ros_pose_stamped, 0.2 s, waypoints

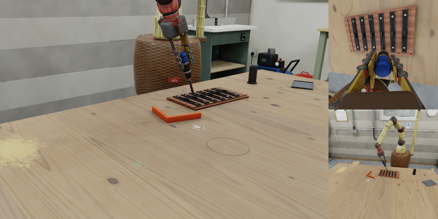R 507 -23 155, -13 33 -93, 41 -84 -36, 31. Base. Camera 1772 -334 389, -93 17 -32, 17 98 2
pose: {position: {x: 0.5067, y: -0.0234, z: 0.1547}, orientation: {x: -0.959, y: -0.220, z: 0.024, w: 0.180}}
gripper: {position: 0.0309}
base: {forward: 0.0000, left: 0.0000, turn_left: 0.000}

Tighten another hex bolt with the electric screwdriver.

pose: {position: {x: 0.5059, y: -0.0174, z: 0.1659}, orientation: {x: -0.966, y: -0.223, z: 0.012, w: 0.126}}
gripper: {position: 0.0000}
